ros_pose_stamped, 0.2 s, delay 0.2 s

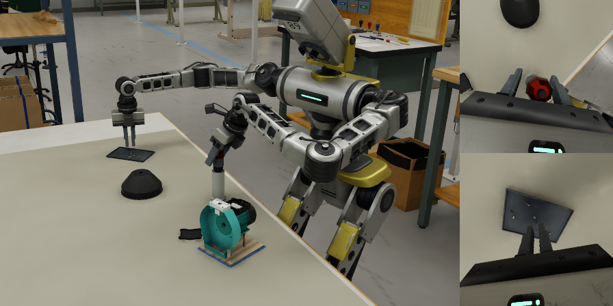R 371 -604 50, -1 0 -100, -86 51 0, 11. L 358 -148 132, 13 -46 -88, -96 -27 0, 56. Base. Camera 1278 920 724, -62 -68 -38, -74 67 1
right_pose: {position: {x: 0.3710, y: -0.6036, z: 0.0505}, orientation: {x: 0.497, y: -0.868, z: -0.001, w: 0.003}}
right_gripper: {position: 0.0113}
left_pose: {position: {x: 0.3575, y: -0.1477, z: 0.1318}, orientation: {x: 0.772, y: -0.585, z: 0.200, w: 0.149}}
left_gripper: {position: 0.0561}
base: {forward: 0.0000, left: 0.0000, turn_left: 0.000}

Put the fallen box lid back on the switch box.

left_pose: {position: {x: 0.3535, y: -0.1348, z: 0.1588}, orientation: {x: 0.772, y: -0.585, z: 0.200, w: 0.149}}
base: {forward: -0.0001, left: 0.0000, turn_left: 0.000}
